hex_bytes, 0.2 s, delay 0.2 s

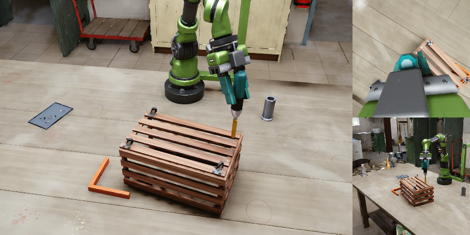R 151 484 714, 26 87 -42, -85 0 -53, 34. Camera 805, -1 61 79, 100 1 0

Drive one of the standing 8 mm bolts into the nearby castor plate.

8C899C88376A805926BF0
